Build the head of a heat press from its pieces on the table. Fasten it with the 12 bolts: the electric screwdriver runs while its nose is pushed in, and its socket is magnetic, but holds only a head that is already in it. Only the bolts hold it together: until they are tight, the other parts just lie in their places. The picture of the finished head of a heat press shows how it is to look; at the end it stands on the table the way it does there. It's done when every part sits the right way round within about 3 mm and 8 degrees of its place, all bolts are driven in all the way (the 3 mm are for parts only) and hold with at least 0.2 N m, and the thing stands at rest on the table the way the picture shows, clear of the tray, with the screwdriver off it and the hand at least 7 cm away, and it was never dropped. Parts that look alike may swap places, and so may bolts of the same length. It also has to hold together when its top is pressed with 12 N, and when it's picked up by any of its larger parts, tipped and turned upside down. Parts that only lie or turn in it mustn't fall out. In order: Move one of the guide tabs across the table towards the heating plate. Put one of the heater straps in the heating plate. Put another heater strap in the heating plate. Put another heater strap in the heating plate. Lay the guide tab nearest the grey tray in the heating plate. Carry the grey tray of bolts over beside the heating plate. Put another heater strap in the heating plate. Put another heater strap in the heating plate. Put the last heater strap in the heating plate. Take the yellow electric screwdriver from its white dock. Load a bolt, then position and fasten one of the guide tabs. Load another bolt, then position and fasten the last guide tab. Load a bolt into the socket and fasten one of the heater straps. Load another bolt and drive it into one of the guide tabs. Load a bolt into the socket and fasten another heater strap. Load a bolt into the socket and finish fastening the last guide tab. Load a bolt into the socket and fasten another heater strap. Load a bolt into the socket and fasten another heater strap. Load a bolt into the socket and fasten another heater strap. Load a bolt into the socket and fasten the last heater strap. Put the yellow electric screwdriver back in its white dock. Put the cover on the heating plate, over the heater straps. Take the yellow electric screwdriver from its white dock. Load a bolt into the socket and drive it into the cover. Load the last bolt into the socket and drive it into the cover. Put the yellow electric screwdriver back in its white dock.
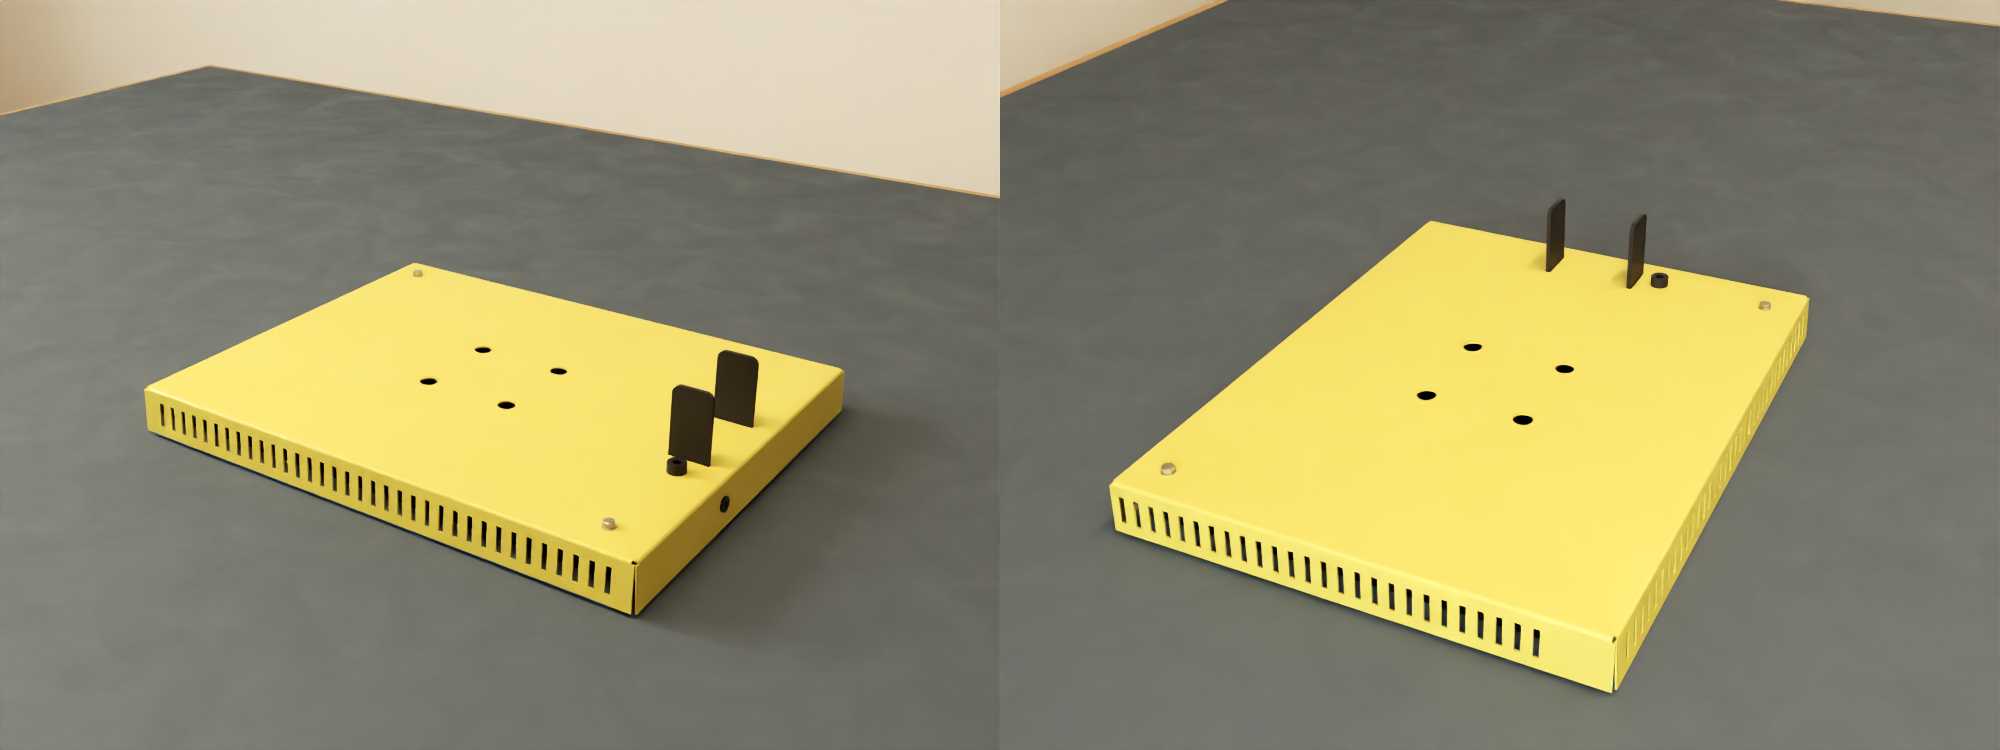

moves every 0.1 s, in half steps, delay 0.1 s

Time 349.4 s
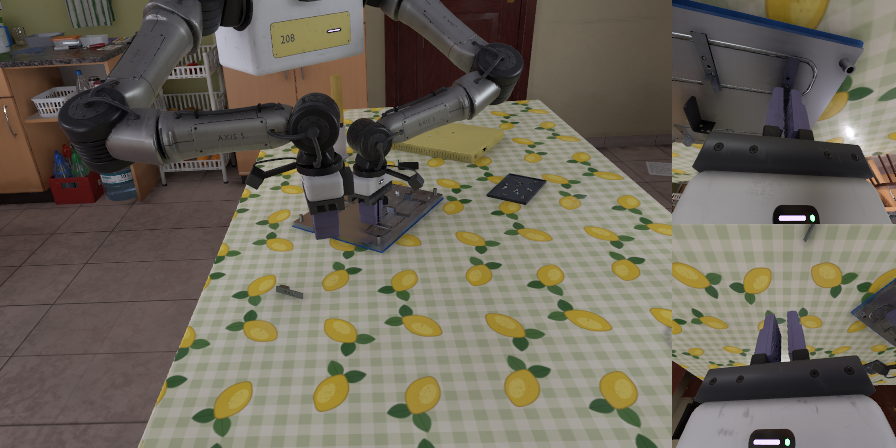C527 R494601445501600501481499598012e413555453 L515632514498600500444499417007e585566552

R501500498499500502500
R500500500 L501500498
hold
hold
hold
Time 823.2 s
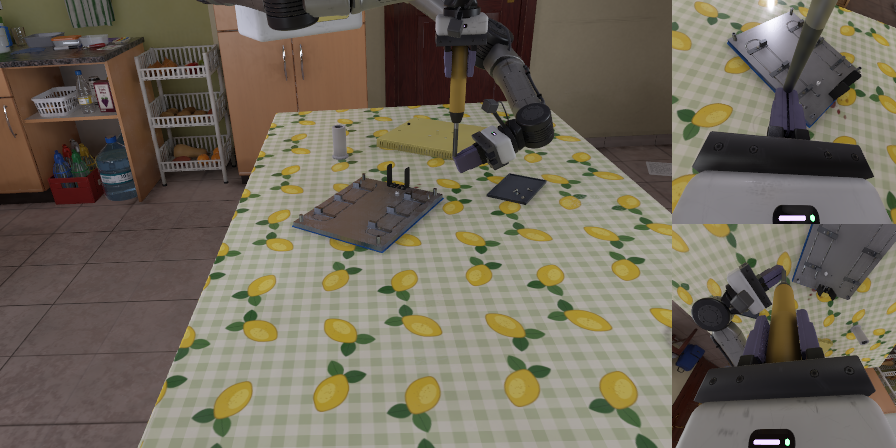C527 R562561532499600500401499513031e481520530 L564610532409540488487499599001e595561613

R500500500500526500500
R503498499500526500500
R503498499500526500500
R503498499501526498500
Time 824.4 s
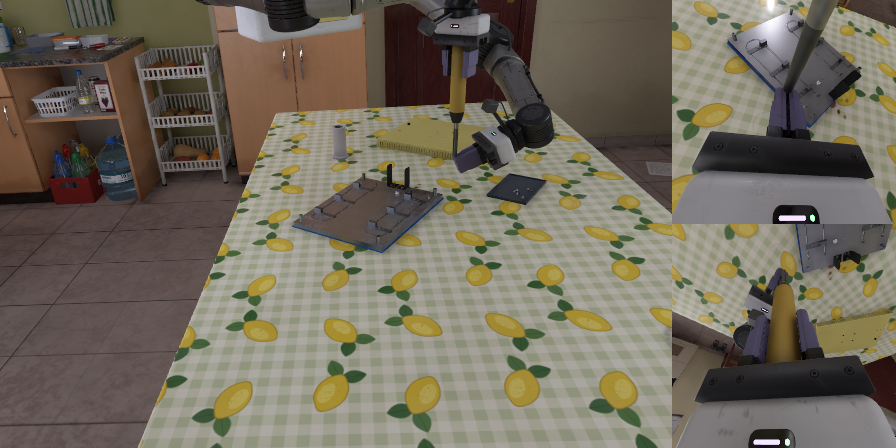C527 R562561532499600500422499563031e482521530 L564610532409540488487499599002e596561613

hold
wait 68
L501500498500500500514
L500500500500500500509
hold
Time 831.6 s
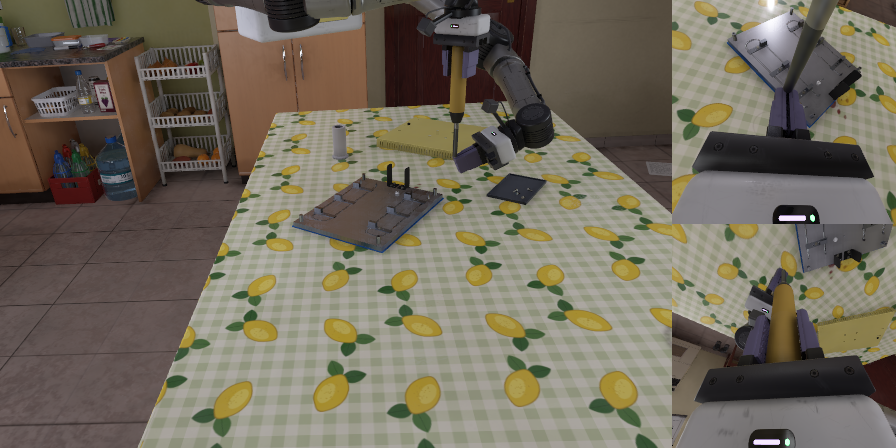C527 R562561532499600500424500565031e482521530 L564610532409540488487499599002e596561613

hold
hold
R501496498
hold
R501492498
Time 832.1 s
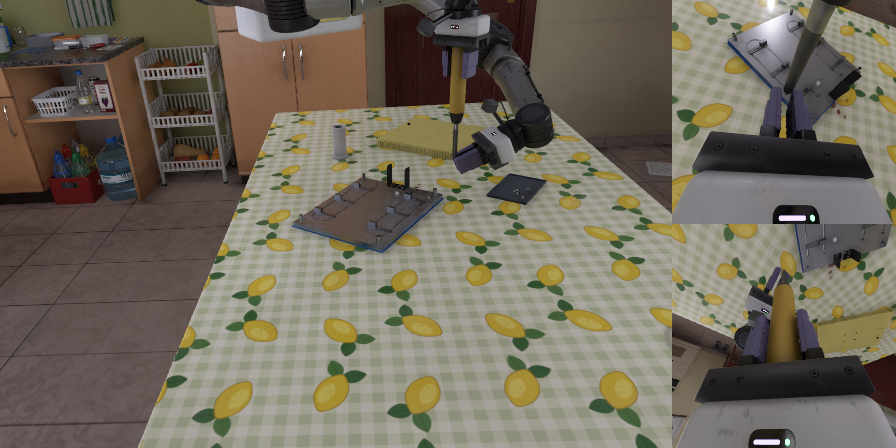C527 R562562532499600501424499565031e482521530 L563610532409540488487499599011e596561613

R503486499 L504500500
R502476501 L513498501
R497474501 L523498505
R490480505 L527500505498500496500
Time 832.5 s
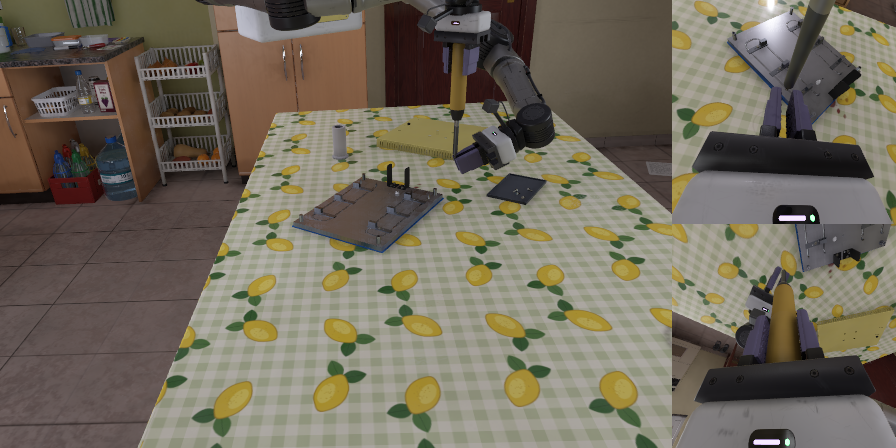C527 R562560532499600500424499565031e482520530 L564610532409540488487499599011e596561613

R479494511e481494486 L529504506492500490513
R465512523 L533508508484502481500e519486519
R451526531 L538514514476504469500
R436534543 L546518516469506455500
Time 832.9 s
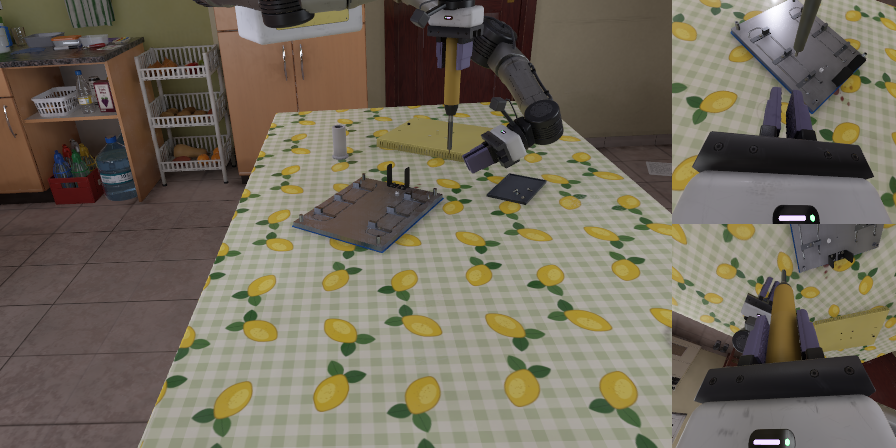C527 R559558534499600500424500565031e478519527 L570611533411544487487504599011e599560615

R423542549 L555530521463510445500
R416544554 L563528527461516437500
R417546553 L569528525463520431500e544464550
R417546553 L572526525466522428500
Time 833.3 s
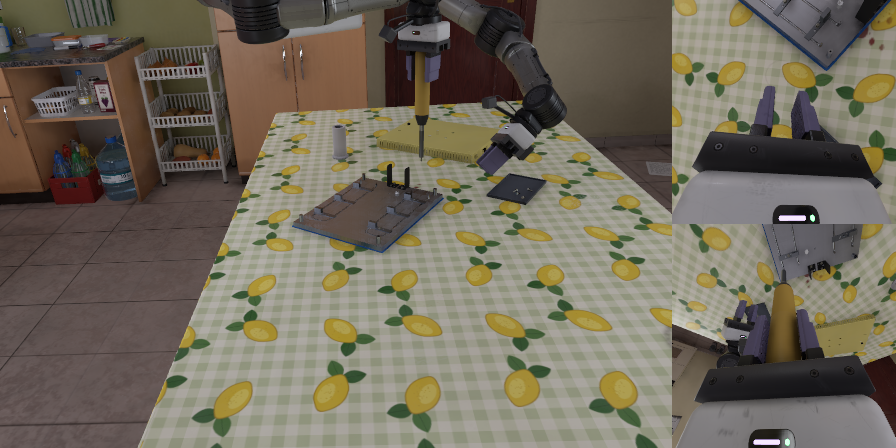C527 R545565543500600500424500565031e466525522 L580615537429567479499530596024e607555625

R416544554 L573524526472526427500
R417544555 L572524527477528425500
R421542553 L573524526483530427500
R434540544 L573522526491530427500
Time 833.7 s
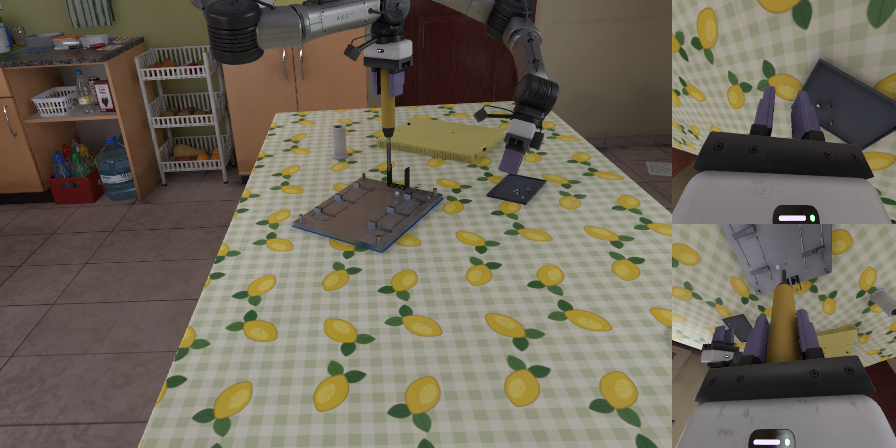C527 R526576556500600500424500565031e454533519 L597621543472591469540541582024e614548634

R446538535 L570520524494530429500
R461540526 L560518520499526436500
R474536517 L550520518503522448500
R488526509 L536522515504516463500
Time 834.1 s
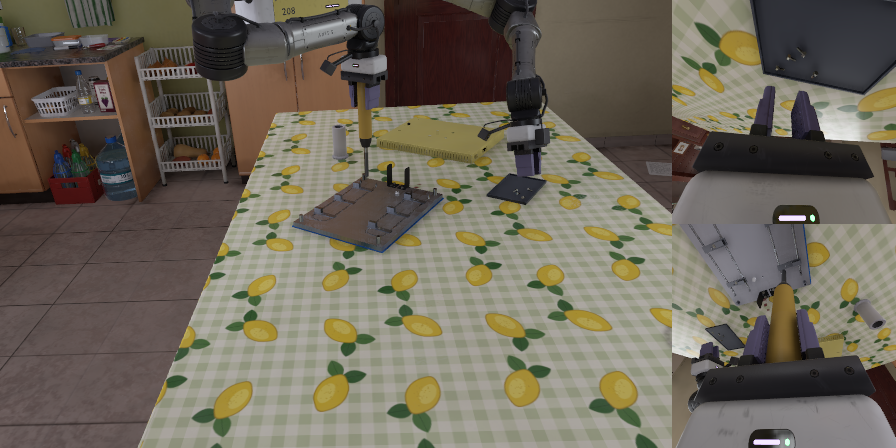C527 R515583563500600500424500565031e447539519 L610625548507594466569520570024e616545636

R496514502 L523524509503510476500
L511520502501504487500
R499500497 L503514499
L500508500
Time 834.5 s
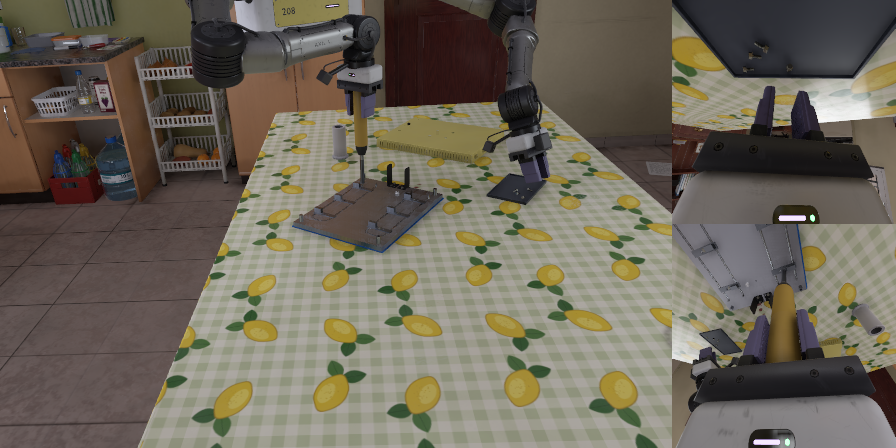C527 R512589565499600501424499565031e446542519 L616629550526590466578501562024e615547636

R500498500
hold
hold
hold
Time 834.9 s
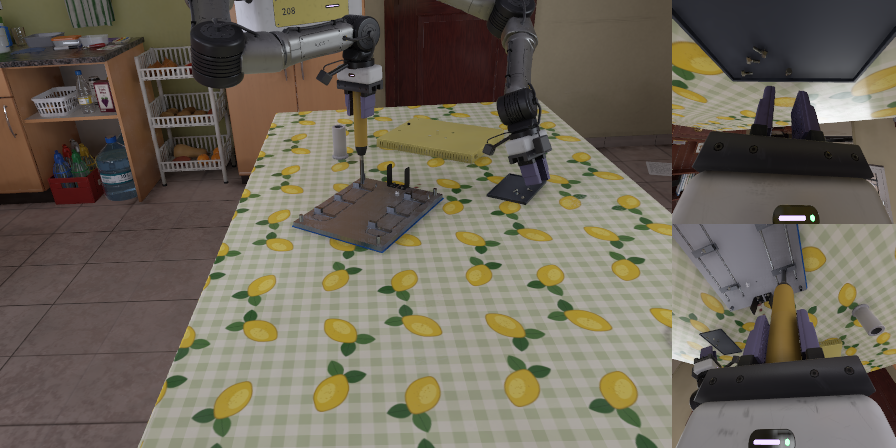C527 R512589565499600501424499565031e445542519 L616631550527590466578500562024e615547636

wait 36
L500500500500500500484
R500500500 L500502500
R500502500 L500506500
R500502500 L500508500500502500500
R498502499 L498510499
R497502501 L498510499
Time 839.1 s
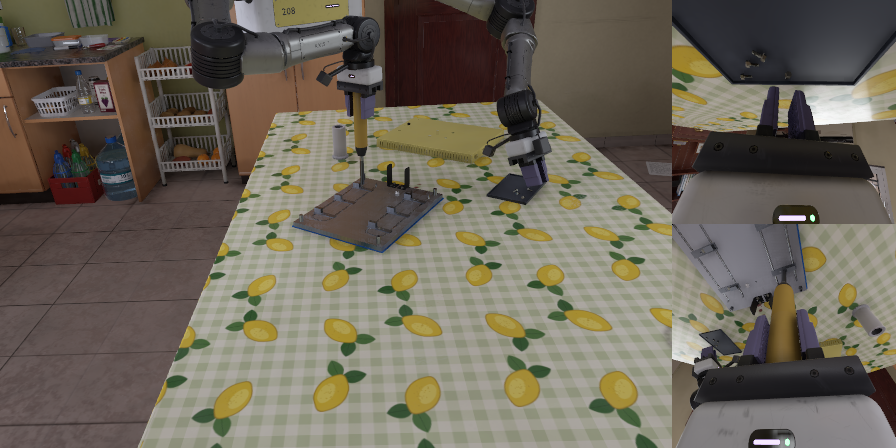C527 R512589565499600501424499565031e445542519 L616632550527590466578500562016e615548635

R497504501 L497510501
R497504501 L500508500
R497506501 L500510500
R498504499 L500508500
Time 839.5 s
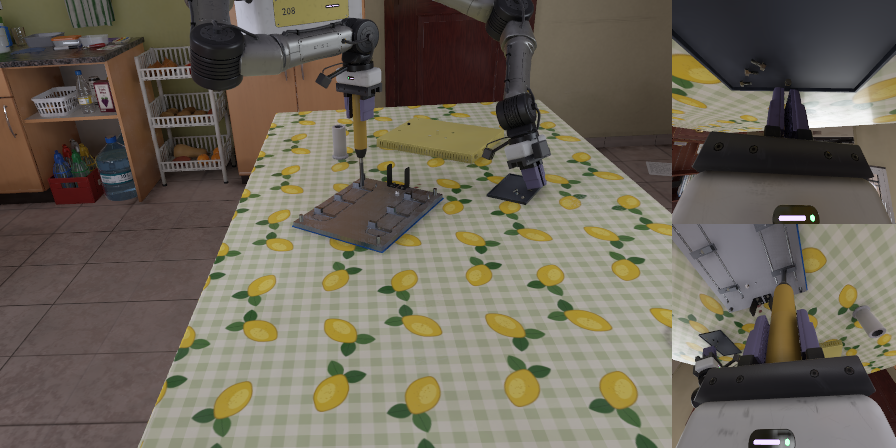C527 R512591565500600500424500565031e445543519 L616634550527590466579500562005e614549635

R499502497 L500508500
R500502500 L500508500
R501502503 L500506500
R500502504 L499504502
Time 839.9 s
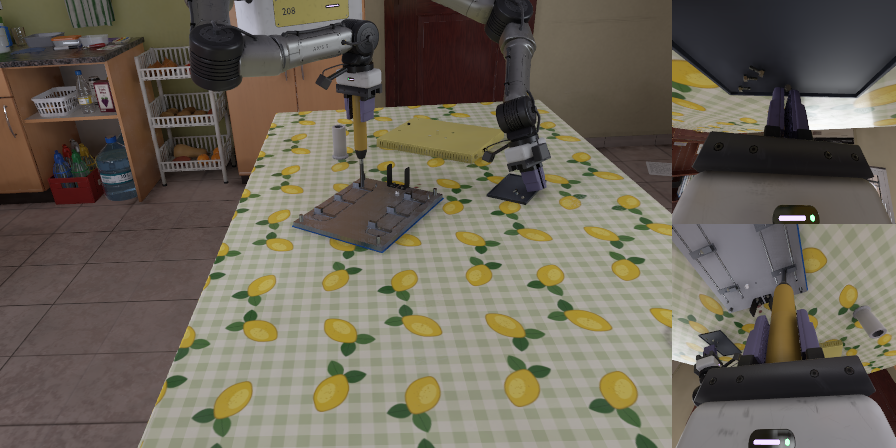C527 R512591565500600501424500565031e444543519 L616636550527590466579500562005e613550634

R495502504 L501504503500502500495
R493502500
R496504495
R500504496
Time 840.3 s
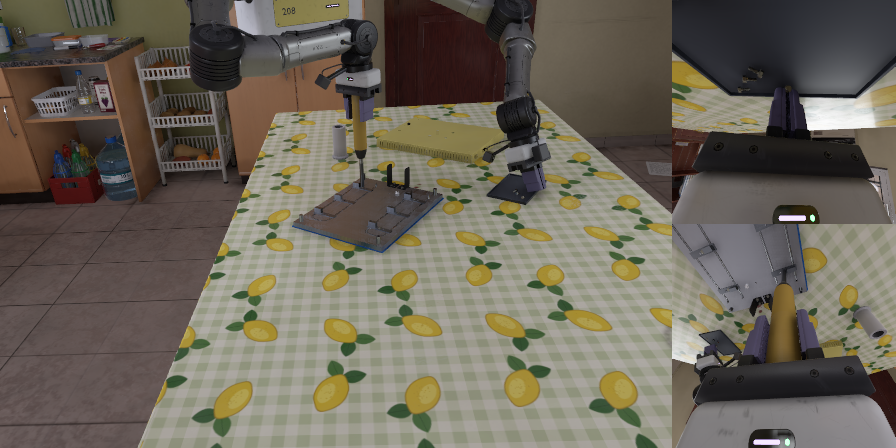C527 R512591565501600500424500565031e444543519 L616636550526590465579500561000e613550635

R503502499
R502502504
R497504505
hold
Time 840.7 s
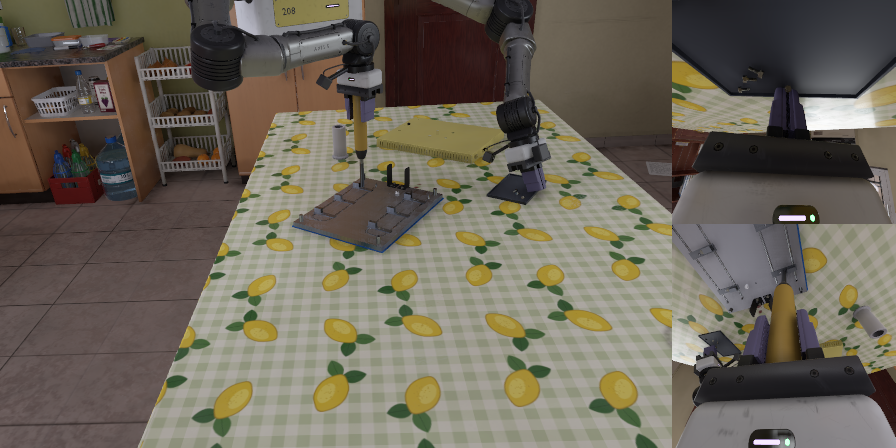C527 R512591565499600500424499565031e445543520 L616636550526590465579500561002e613550635

R497506501
R498506499
hold
hold
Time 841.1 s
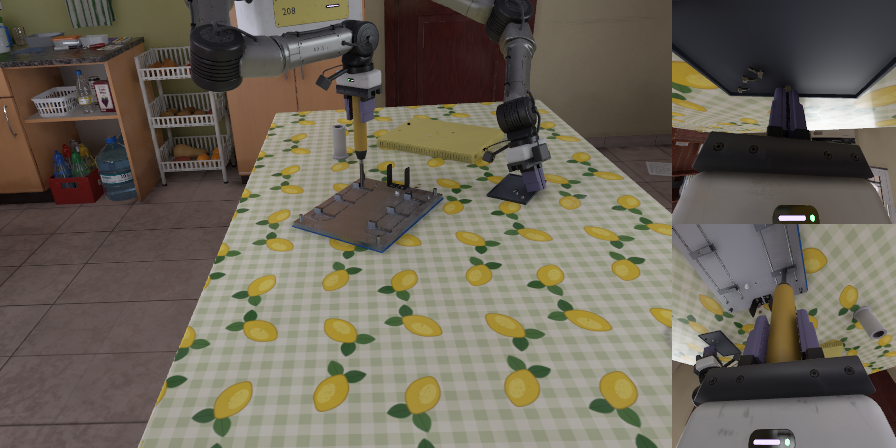C527 R512592565500600501424500565031e445543520 L616636550526590466579500561002e613550635

hold
hold
hold
hold
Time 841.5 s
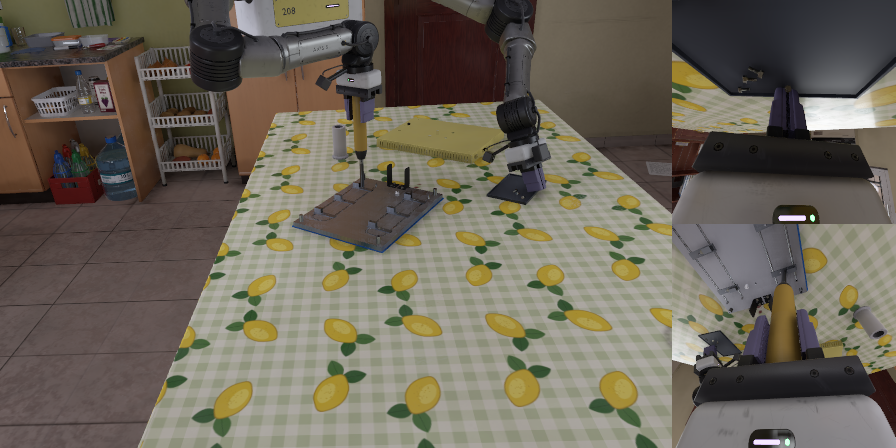C527 R512592565500600501424500565031e444543519 L616636550526590465579500561002e613550635

hold
hold
hold
hold
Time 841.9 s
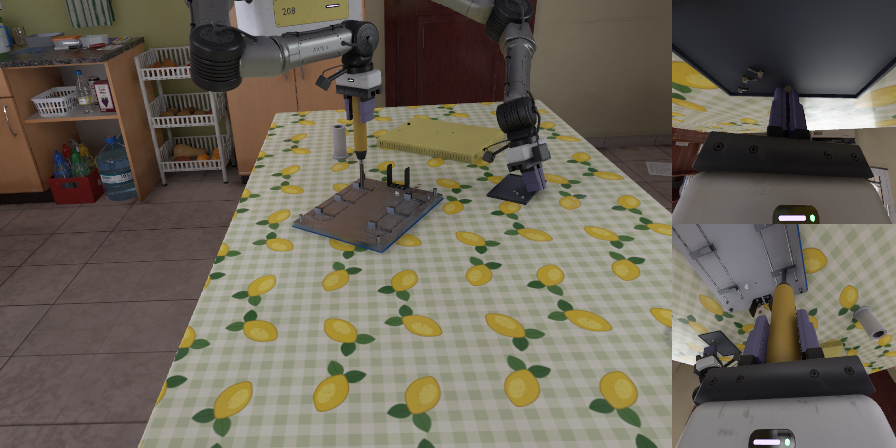C527 R512592565500600501424500565031e444543519 L616636550526590465579500561002e613550635

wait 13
L500502500
R497506501 L500498500
R497508501 L500492500
R497510501 L497482501
L496474500501498503500e509480501
L489476495499494509500
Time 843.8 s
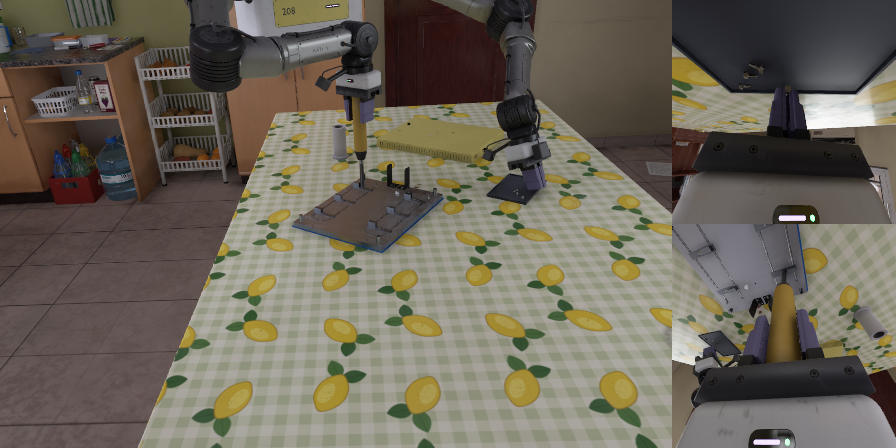C527 R512592565500600500424500565031e444544520 L616634550526590466579500561002e614549635

R500508500 L478480489499490518500
L460482485499484532500
R497508501 L446480481499476544500
L431478475501468557500
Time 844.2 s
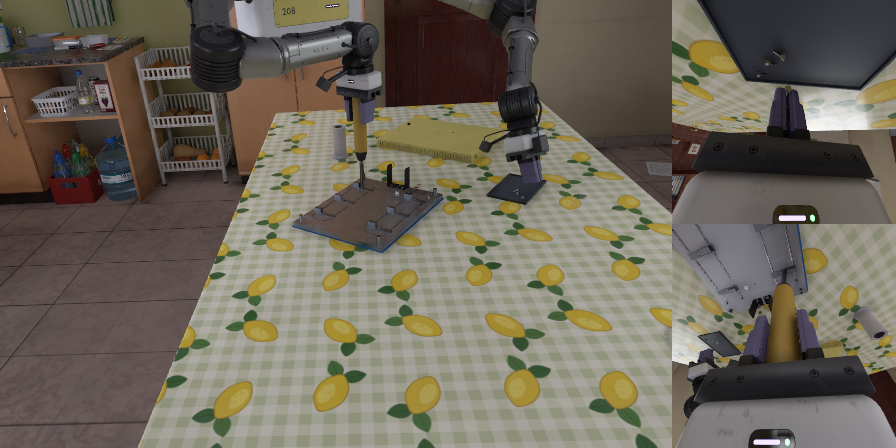C527 R512592565500600501424500565031e444544520 L611629549517593467574510567002e615546635

R497508501 L421476468507464565500
L413472466513462571500
R499508502 L411470469519460570500
L410470471526460569500
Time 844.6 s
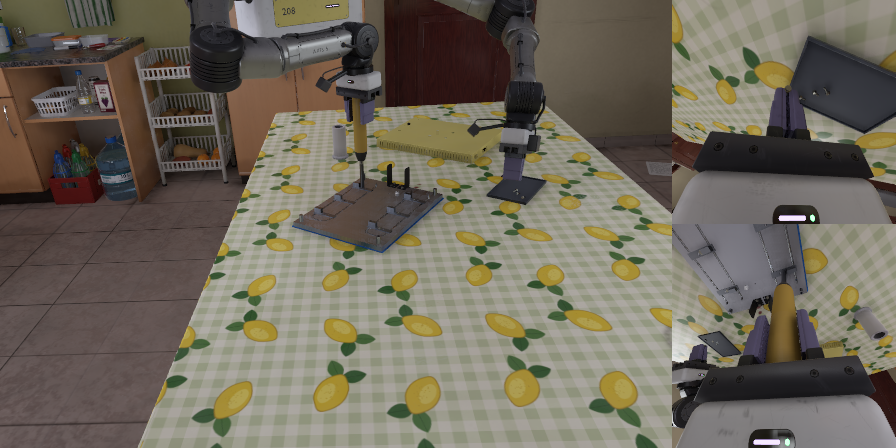C527 R512593565500600501424500565031e444544520 L596624542483594471545534583002e613548631

L410468471530464570500
R497508501 L413468471535466566500
L419468472538470561500e467518454
L432472477534478551500
